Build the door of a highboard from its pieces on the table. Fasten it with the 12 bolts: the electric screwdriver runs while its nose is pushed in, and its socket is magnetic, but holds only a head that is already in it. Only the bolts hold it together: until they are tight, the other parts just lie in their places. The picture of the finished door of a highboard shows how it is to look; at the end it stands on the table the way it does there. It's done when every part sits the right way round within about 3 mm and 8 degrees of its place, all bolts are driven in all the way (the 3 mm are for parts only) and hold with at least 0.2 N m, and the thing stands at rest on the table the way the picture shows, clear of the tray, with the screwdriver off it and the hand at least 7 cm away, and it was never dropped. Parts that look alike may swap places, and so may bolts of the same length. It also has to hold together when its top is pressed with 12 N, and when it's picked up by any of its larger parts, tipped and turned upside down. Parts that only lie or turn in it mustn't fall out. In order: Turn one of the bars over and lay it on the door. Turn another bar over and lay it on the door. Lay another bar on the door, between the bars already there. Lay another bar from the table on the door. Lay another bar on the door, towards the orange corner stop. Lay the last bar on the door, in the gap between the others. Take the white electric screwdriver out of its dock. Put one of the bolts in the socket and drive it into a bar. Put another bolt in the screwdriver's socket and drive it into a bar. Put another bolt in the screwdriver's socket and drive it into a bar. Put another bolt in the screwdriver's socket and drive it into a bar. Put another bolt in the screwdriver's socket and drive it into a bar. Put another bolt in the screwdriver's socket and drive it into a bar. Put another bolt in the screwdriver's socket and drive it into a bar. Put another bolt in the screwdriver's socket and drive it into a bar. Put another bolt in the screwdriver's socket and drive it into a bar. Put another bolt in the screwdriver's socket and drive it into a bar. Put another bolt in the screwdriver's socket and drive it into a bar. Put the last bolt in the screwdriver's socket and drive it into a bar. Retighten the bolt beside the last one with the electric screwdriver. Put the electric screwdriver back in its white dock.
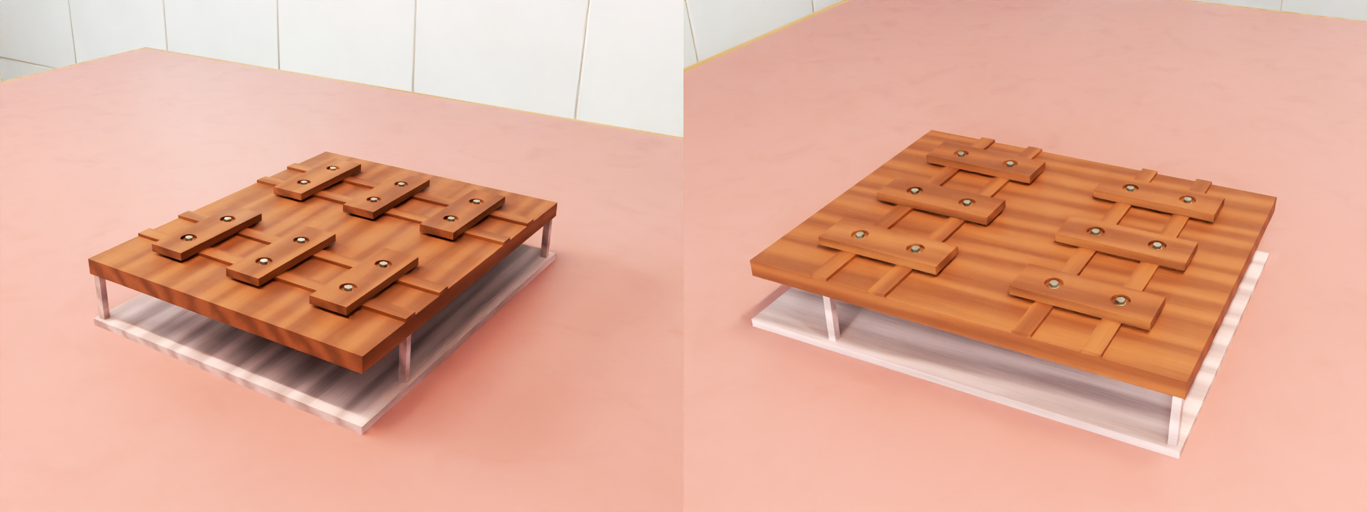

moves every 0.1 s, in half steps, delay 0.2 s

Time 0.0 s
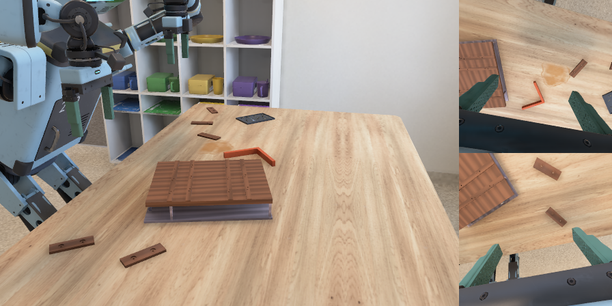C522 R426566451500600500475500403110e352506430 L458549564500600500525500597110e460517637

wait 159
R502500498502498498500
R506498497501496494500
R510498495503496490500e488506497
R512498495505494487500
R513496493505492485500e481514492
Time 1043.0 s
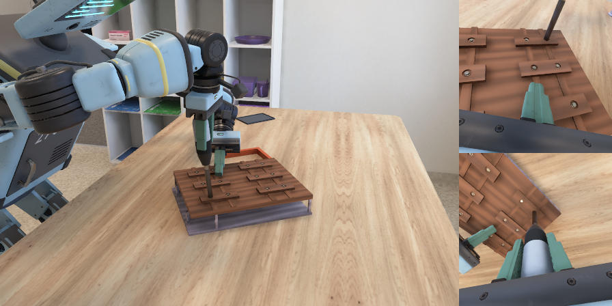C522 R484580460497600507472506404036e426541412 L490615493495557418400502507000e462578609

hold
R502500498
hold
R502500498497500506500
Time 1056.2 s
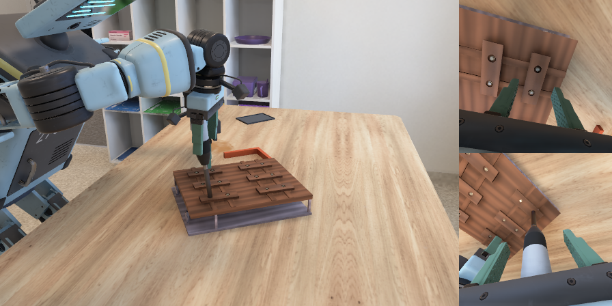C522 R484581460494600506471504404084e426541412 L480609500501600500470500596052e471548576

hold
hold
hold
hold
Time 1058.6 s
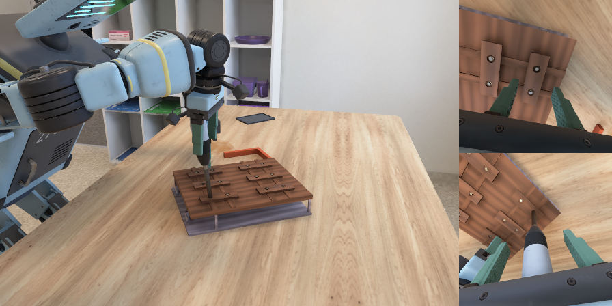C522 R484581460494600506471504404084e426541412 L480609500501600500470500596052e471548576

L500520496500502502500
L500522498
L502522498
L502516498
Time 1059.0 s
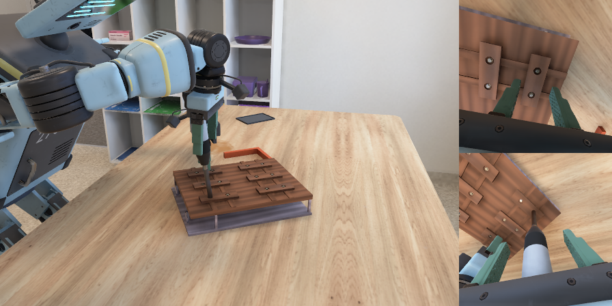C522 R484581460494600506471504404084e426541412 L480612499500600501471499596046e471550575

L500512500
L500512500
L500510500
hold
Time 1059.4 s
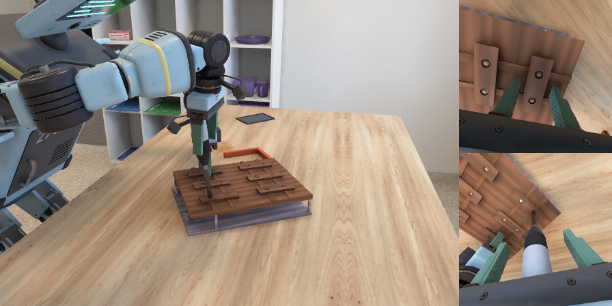C522 R484581460494600506471504404084e426541412 L480616499500600501471499596046e471552575

hold
L500500500500500500460
L500500500500500500460
L500500500500500500461
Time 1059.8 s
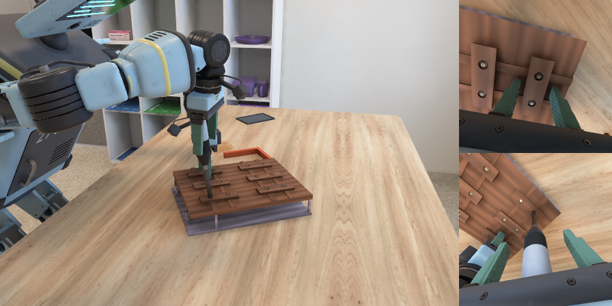C522 R484581460494600506471504404084e426541412 L480617499500600501471499596046e471552575

hold
hold
L500504500
L500510500
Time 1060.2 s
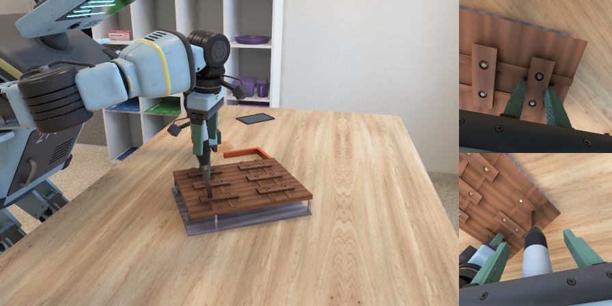C522 R484581460494600506471504404084e426541412 L481617499500600500471500596029e471552575

L500514502
L500518502
L500524502
L500528502
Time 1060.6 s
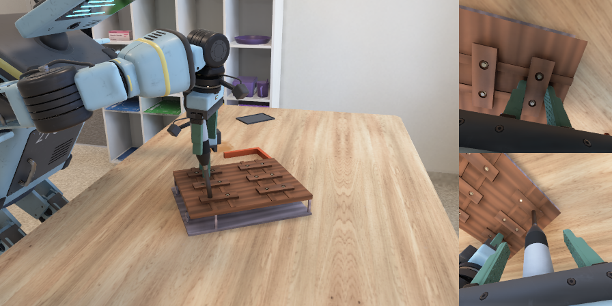C522 R484581460494600506471504404084e426541412 L481617499500600500471500596029e471553575

L500530502
L500532502
hold
hold
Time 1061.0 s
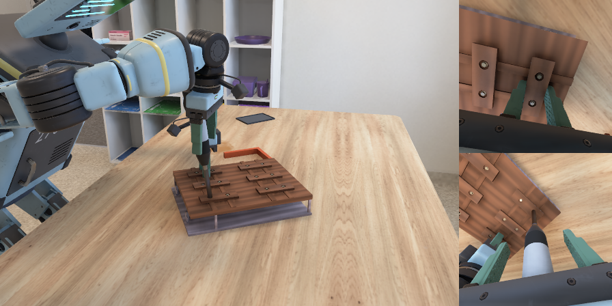C522 R484581460494600506471504404084e426541412 L481617499500600500471500596029e471553575

hold
hold
hold
hold
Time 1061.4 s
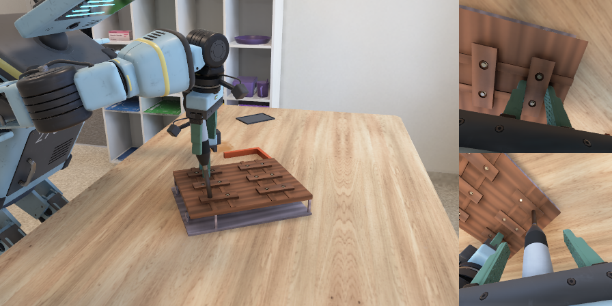C522 R484581460494600506471504404084e426541412 L481617499501600500471500596029e471553575

hold
L500534502
L500538502
L500542502
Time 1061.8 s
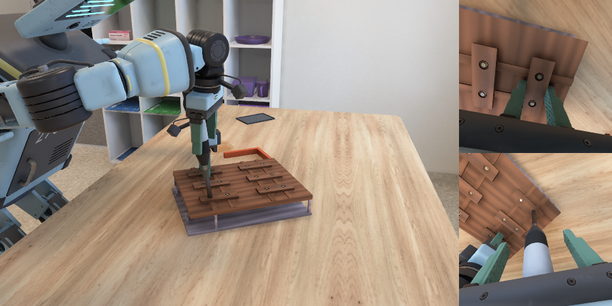C522 R484581460494600506471504404084e426541412 L481617499500600500471500596029e471553575

L500544502
hold
hold
hold
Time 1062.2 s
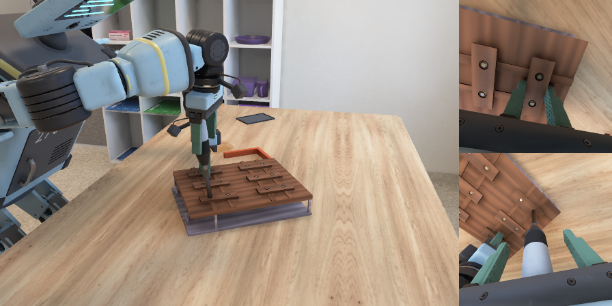C522 R484580460495600506471504404084e426541412 L481617499500600500471500596029e471553575

hold
hold
hold
hold
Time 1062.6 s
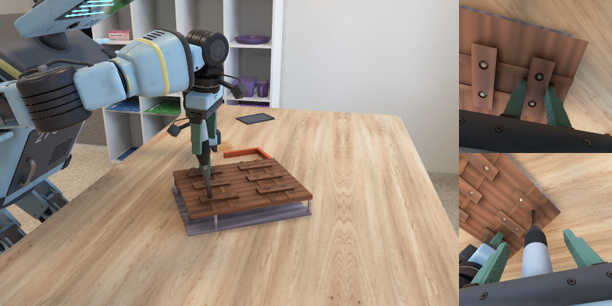C522 R484580460495600506471504404084e426541412 L481617499500600500471500596029e471553575

hold
hold
hold
hold
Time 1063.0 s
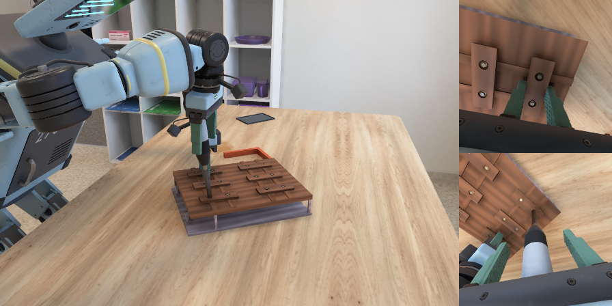C522 R484580460495600506471504404084e426541412 L481617499500600500471500596029e471553575

hold
hold
hold
hold
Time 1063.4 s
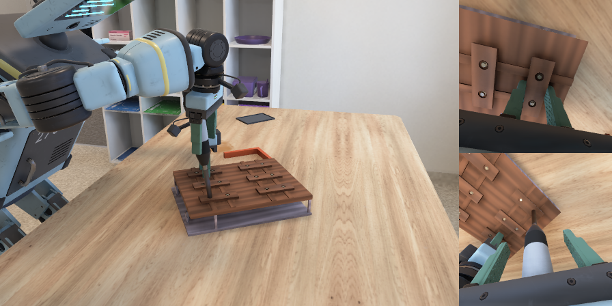C522 R484580460495600506471504404084e426541412 L481617499500600500471500596029e471553575

hold
hold
hold
hold
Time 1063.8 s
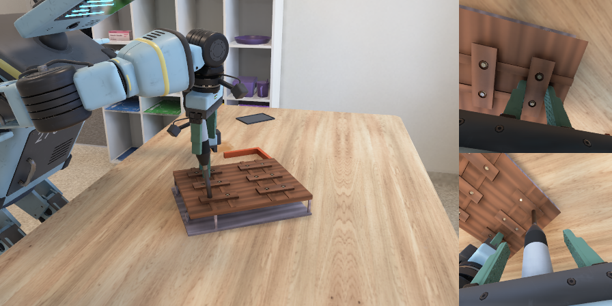C522 R484580460495600506471504404084e426541412 L481617499500600500471500596029e471553575

hold
hold
hold
hold
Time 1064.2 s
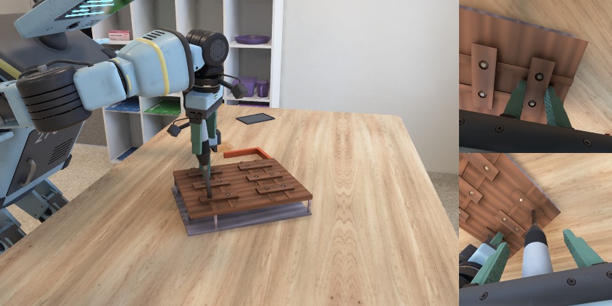C522 R484580460495600506471504404084e426541412 L481617499500600500471500596029e471553575

hold
hold
hold
hold
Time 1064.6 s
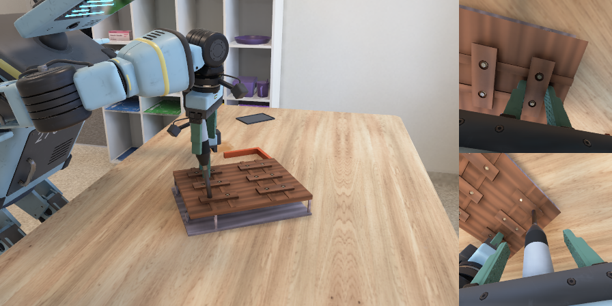C522 R484580460495600506471504404084e426541412 L481617499500600500471500596029e471553575

hold
hold
hold
hold
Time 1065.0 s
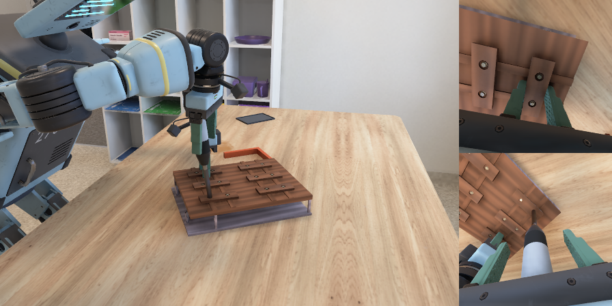C522 R484580460495600506471504404084e426541412 L481617499500600500471500596029e471553575

hold
hold
hold
hold
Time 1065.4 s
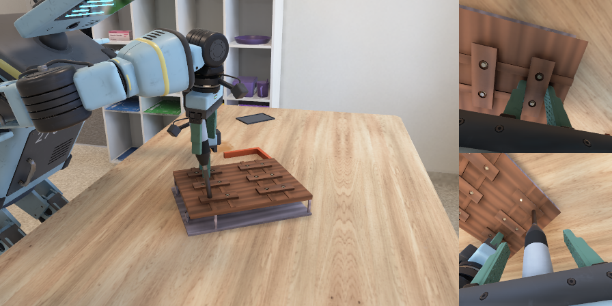C522 R484580460495600506471504404084e426541412 L481617499500600500471500596029e471553575

hold
hold
hold
hold
